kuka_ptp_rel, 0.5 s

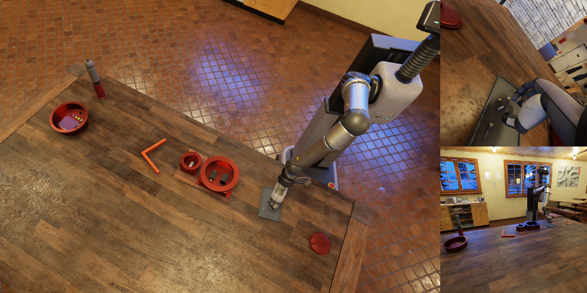R joints 113 12 -26 101 -28 30 38, 480 -377 28, 2 -1 -100, 92 -40 3, 5, tips 15 27 91, 15 52 92, 5 37 62, -8 34 55. Torso joints 772. Base. Camera 944 -670 1168, -52 1 -85, -14 99 10

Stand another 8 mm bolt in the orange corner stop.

PTP_REL {A1 -0.52, A2 -1.45, A3 0.28, A4 -0.13, A5 2.72, A6 -0.62, A7 0.29}
GRIP(4.5)
